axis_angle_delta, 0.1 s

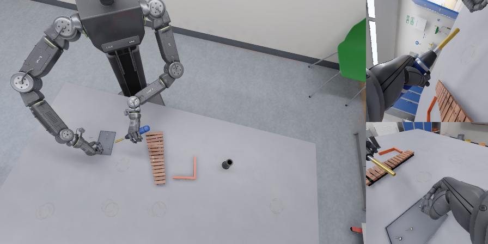R 511 -292 56, -18 63 -75, 98 6 -19, 0, tips 15 34 90, 16 45 91, 6 38 55, -8 35 49, -18 34 45. L 566 -88 123, 66 11 -74, -66 57 -50, 0, tips 13 -48 100, 18 -59 103, 4 -34 103, -10 -49 102, -23 -48 91. Base. Camera 946 -28 1137, -35 19 -92, 37 93 5

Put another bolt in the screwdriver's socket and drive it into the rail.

right position: 0.5 0.4 0.5; rotation: 0.24 0.19 -0.95 5.1; gripper: 0.0; thumb: 0.1 0.2 -0.1; index: 0.1 -0.2 -0.1; middle: 0.0 0.0 0.0; ring: 0.0 0.0 0.0; little: 0.0 0.0 0.0
left position: 0.0 0.0 0.1; rotation: -0.12 0.99 0.01 0.2; thumb: 0.0 -1.2 -0.6; index: 0.0 0.3 -0.1; middle: 0.1 0.5 -0.3; little: -0.1 0.0 0.0
base: 0.0 0.0 0.0
